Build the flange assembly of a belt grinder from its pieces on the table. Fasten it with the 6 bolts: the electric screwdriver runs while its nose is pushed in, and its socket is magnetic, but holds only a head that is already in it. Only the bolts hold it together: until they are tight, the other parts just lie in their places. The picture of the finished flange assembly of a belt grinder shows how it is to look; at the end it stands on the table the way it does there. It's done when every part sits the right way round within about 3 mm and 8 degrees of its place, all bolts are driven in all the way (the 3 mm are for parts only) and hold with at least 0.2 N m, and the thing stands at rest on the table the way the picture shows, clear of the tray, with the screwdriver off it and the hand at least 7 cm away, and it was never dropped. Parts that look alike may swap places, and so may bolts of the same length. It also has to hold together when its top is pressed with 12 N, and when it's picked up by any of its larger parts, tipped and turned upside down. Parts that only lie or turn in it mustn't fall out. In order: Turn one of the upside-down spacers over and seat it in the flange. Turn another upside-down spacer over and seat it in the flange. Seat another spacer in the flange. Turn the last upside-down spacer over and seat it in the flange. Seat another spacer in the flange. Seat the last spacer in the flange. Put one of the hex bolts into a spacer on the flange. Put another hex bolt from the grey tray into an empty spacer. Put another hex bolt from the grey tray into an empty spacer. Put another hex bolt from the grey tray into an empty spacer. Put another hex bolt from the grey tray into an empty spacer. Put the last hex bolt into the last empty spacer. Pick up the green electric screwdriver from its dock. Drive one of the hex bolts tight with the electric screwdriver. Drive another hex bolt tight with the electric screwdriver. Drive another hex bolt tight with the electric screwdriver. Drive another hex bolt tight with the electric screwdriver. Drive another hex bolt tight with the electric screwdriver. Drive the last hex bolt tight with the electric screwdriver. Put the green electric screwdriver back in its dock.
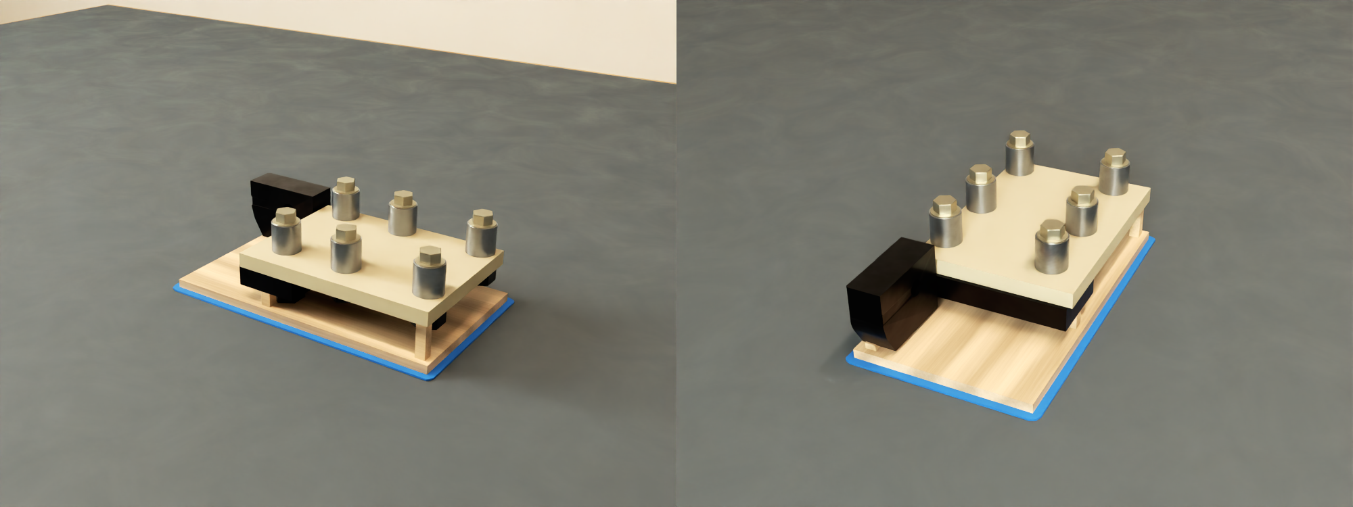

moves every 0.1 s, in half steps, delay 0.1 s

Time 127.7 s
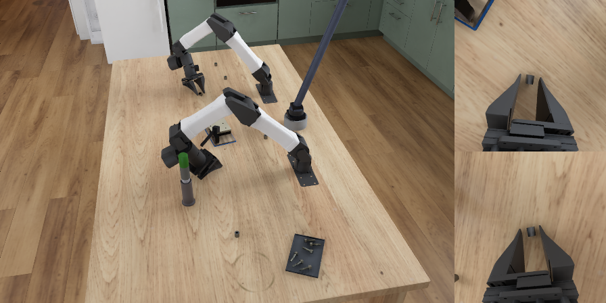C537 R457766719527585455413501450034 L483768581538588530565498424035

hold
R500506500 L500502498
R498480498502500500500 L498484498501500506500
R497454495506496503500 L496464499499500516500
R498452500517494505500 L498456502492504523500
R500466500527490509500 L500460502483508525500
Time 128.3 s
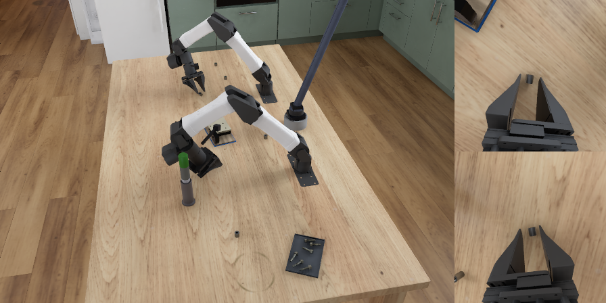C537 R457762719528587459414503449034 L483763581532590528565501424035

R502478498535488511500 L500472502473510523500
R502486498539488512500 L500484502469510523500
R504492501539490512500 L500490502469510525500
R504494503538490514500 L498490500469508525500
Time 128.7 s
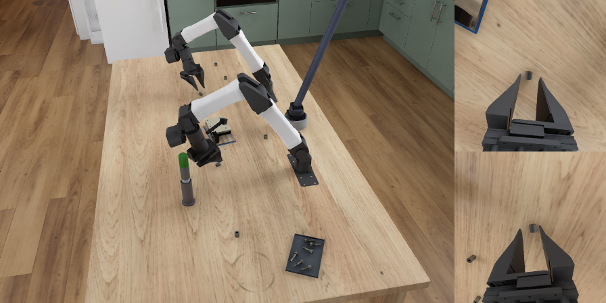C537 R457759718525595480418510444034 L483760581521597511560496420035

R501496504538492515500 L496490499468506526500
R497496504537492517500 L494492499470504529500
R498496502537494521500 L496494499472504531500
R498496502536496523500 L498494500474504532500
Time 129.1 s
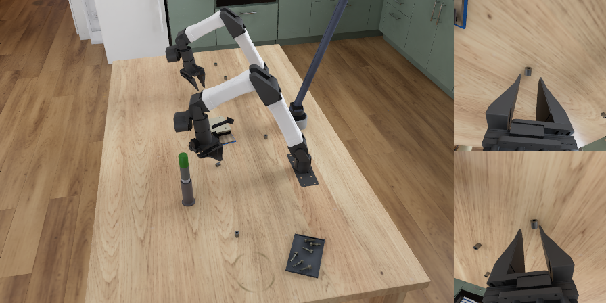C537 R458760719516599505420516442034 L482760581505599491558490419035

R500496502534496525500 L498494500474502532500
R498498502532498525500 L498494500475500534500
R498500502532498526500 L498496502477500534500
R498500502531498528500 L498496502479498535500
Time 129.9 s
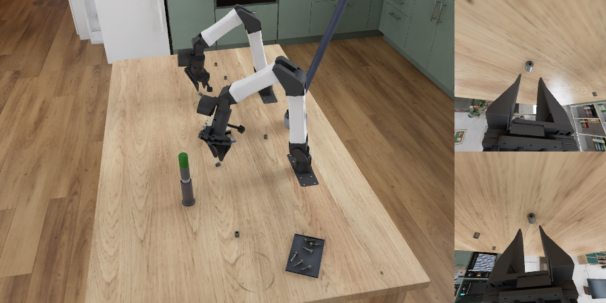C537 R457761720482587545417511446034 L481759581464585462563492423035

R498502500520502532500 L500500502489496535500
R500500502517502530500 L500498502492496531500
R500498502512502523500 L502498500493496525500
R498498502509502518500 L502498500496496520500
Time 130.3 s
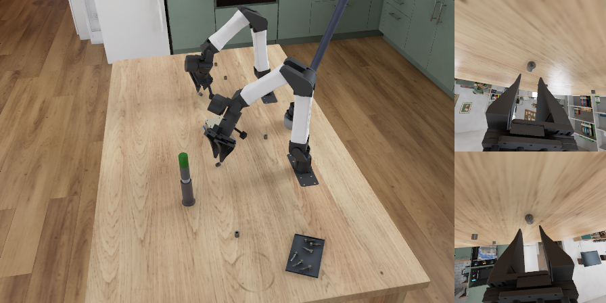C537 R456762719467576556415501447034 L481760582448573455566501425035

R500498500506500511500 L502498500498498512500
R502496500505500507500
R500496500 L500498500499500504500
hold
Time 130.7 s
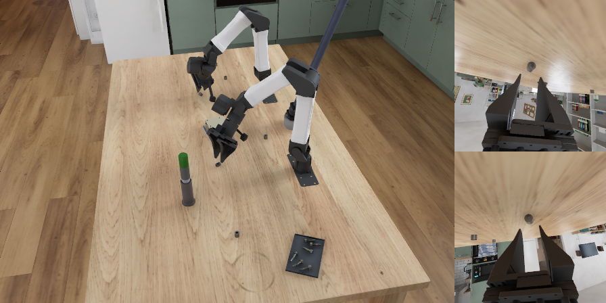C537 R456762719463572559415499447034 L481760582444569454566503425035

hold
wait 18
R500504502 L500502500
R501520504500500500500 L500516500498500502500
R503532507498500498500 L500528500496502499500
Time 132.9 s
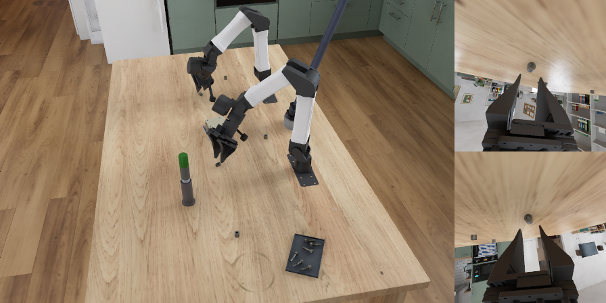C537 R456762719463572559415498448034 L481761582444569454566504425035

R503534505 L500530500
R503530505 L502526498
R504522503 L502518498
L502514498
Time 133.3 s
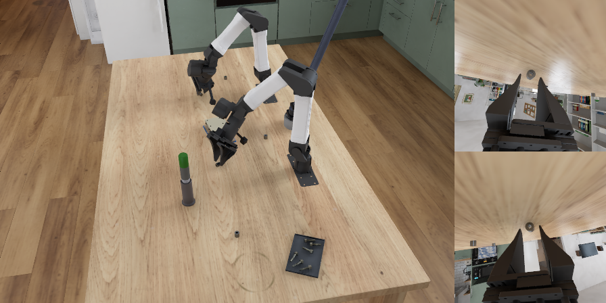C537 R456767720463572558415498448034 L481765582444568453566503425035

hold
hold
R504510503501500496476 L502506498496500497476
hold
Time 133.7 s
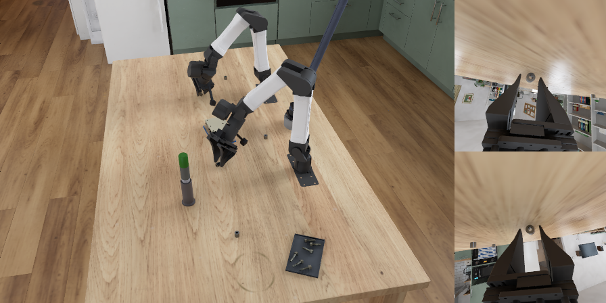C537 R456768720463572558415498448034 L481766582444568453566503425035

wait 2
L502502500
hold
R502506500500500498490 L502502500498500500490
hold
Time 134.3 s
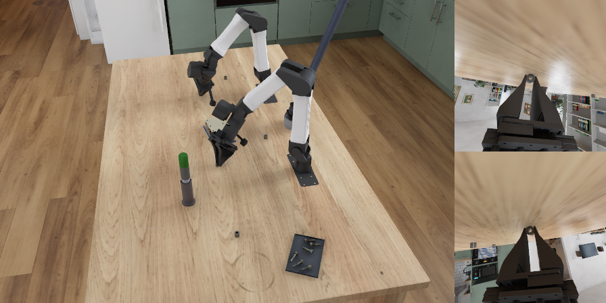C537 R456768720463572558415498448015 L481766582444568453566502425015

R504506503
hold
hold
hold
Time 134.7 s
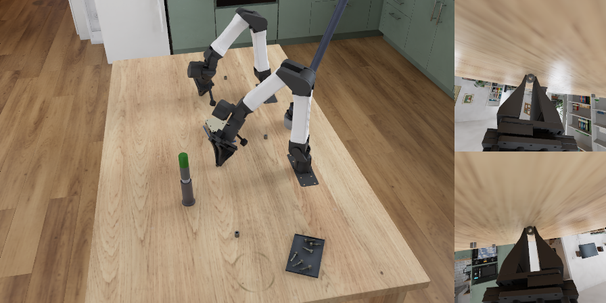C537 R456768720463572558415499448015 L481766582444568453566502425015

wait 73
L500494498
L498468500500500500500
L493440507502500500500
L486420522511502496500
L481426537518502489500
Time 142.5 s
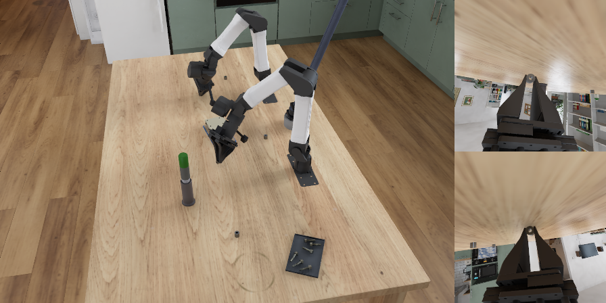C537 R456768720463572558415499448015 L481758583446571454566501425015

L480454553526504481500
L478482561529504475500
L482500564530504471500
L485502564530502471500
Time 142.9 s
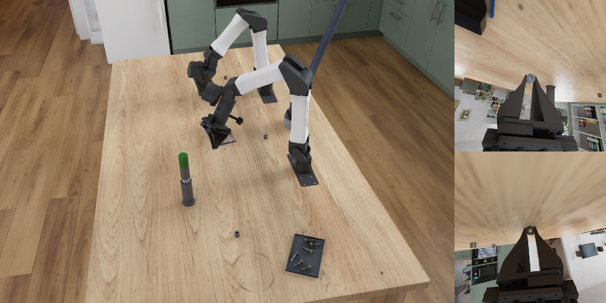C537 R456768720463572558415499448015 L477753592454583468564506423015

L488500563530500471500
L490500563528498471500
L490500561528496471500
L493500560528496471500
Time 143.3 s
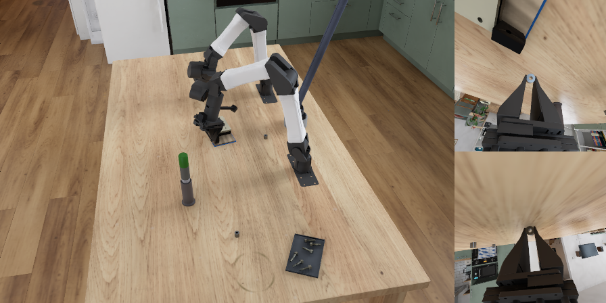C537 R456768720463572558415499448015 L475753605471595486564508424015

L495500558528494471500
L495500556528494471500
L495498556528492469500
L496498554528492469500
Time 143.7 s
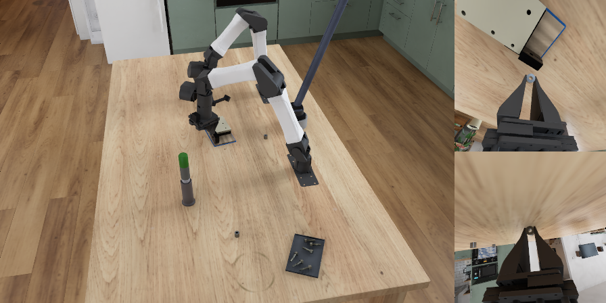C537 R456768720463572558415499448015 L474752618493600506569510428015

L496498554526490468500
L496500552526488468500
L496500550526488468500
L494498550526488468500
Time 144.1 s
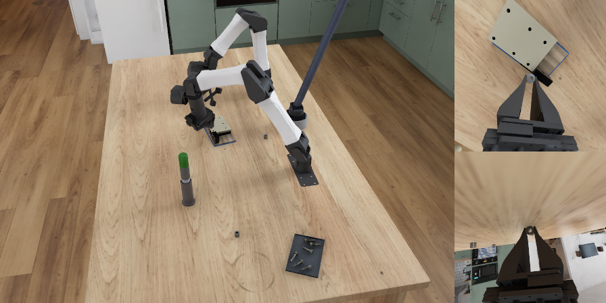C537 R456768720463572558415499448015 L474752627509597522574508433015

L493498548525488468500
L494500544522486470500
L495506538520488471500
L494512531517488475500
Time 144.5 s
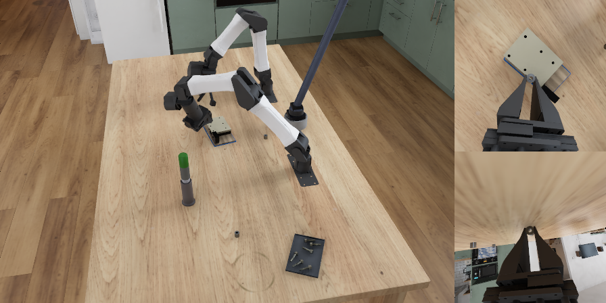C537 R456768720463572558415499448015 L473751636525589538580504440015

L496526522512492480500
L500532512507494485500
L501528506
L500518502
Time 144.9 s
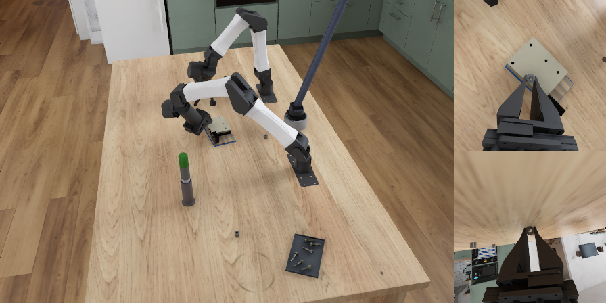C537 R456768720463572558415499448015 L473755640532583545582499443015

hold
L502508500
hold
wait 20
L502508500503498496500
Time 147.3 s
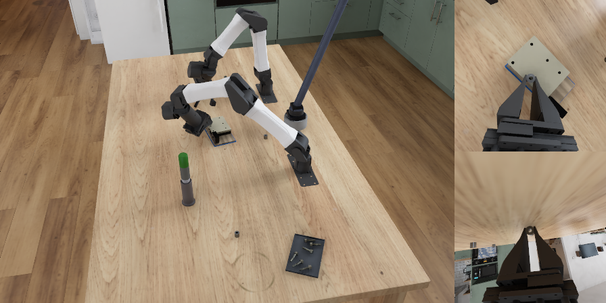C537 R456768720463572558415499448015 L473756640533583545582499443015

L502510502
L504512503502500498500
L502510502
L502510500
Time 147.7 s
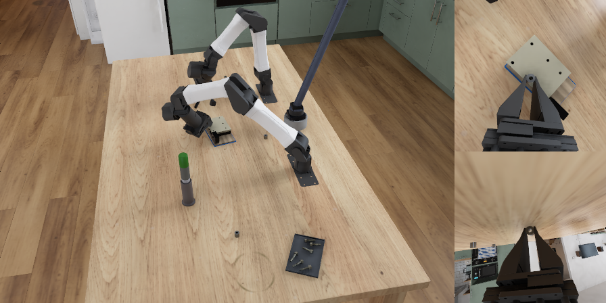C537 R456768720463572558415499448015 L473757640533583546582499443015

hold
hold
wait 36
L502500502502500500514
L502500502502500500512
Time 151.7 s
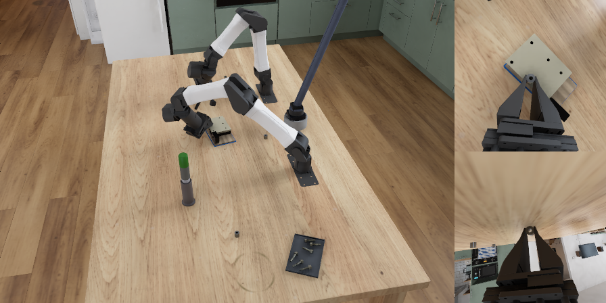C537 R456768720463572558415499448015 L473758640533583546582499443015

L500500500
hold
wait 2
L498484502504500503500
L495458503507500507500
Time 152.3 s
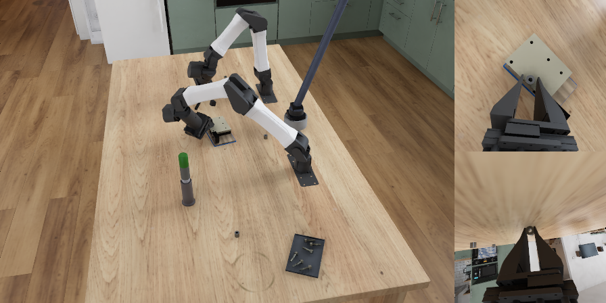C537 R456768720463572558415499448015 L473759640533583546582499443027

L503438507508504514500
L520430512504510521500
L536440513499518524500
L554460517493524523500
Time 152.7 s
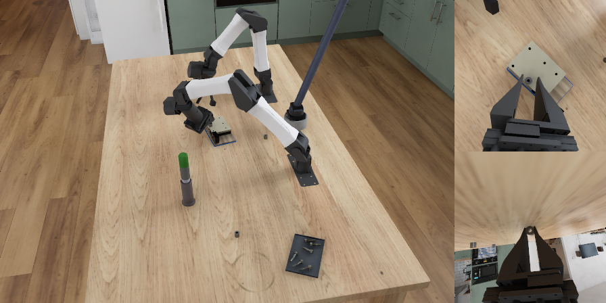C537 R456768720463572558415499448015 L476749642527585545578508439027

L562478516492528523507
L567490513488528522500
L566492509487530524500
L564494506487530526500
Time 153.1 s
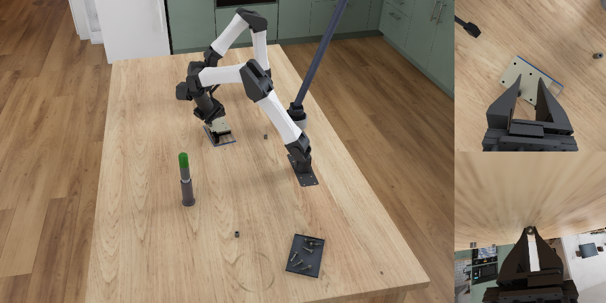C537 R456768720463572558415499448015 L487747644524590536567512426034

L563494502489530526500
L564496498489530526500
L562498494489530526500
L561500491489530526500
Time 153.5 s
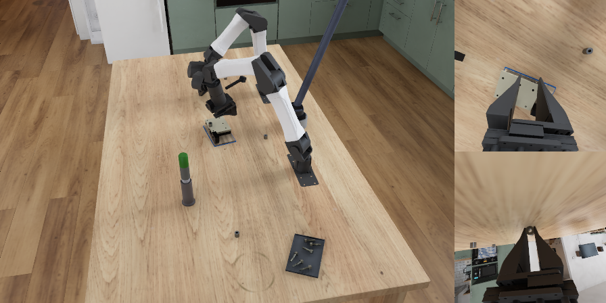C537 R456768720463572558415499448015 L499747645515596524549514414034

L557500489491528527500
L556502484490528529500
L555502480490528529500
L551504477491530527500
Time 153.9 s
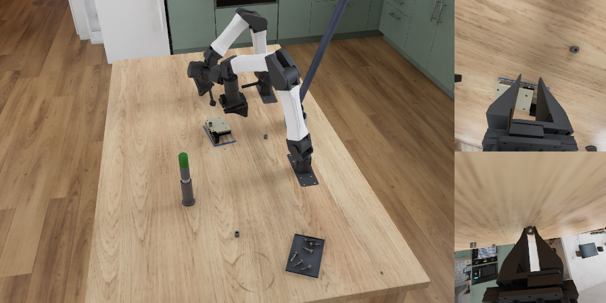C537 R456768720463572558415499448015 L512748642500599515527514405034

L549506477491530527500
L546508474493528527500
L544508472492528529500
L541510467492528529500
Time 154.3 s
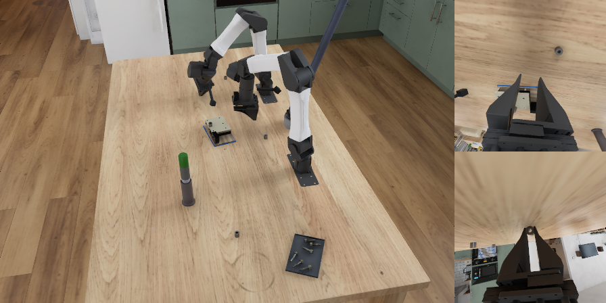C537 R456768720463572558415499448015 L520749638487599511509512401034

L539512467494528529500
L535514466495528527500
L528518469495526527500
L524522472495522524500
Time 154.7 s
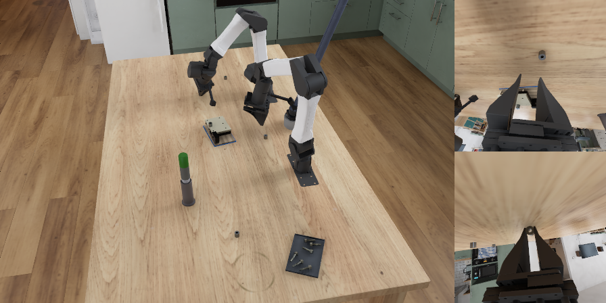C537 R456768720463572558415499448015 L527752632471595510489507401034

L517526477498518520500
L511528484499512514500
L506528491
L503522494497504504500
